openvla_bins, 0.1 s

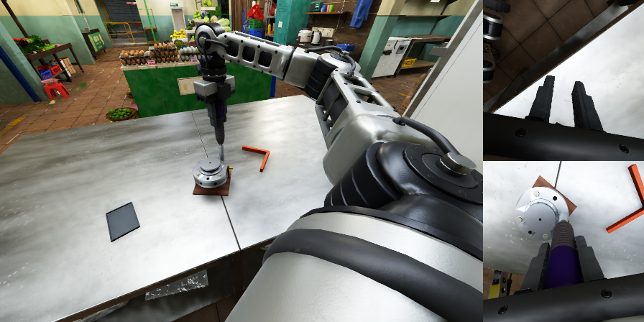R -72 -129 546, 0 77 64, 66 -48 58, 31. L -457 235 229, 0 77 64, -87 -32 38, 24. Base. Head -50 40. Camera 499, 0 -77 -64

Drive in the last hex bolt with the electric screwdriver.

128 129 129 128 128 128 50 128 128 128 128 128 128 55 128 128 128 128 128
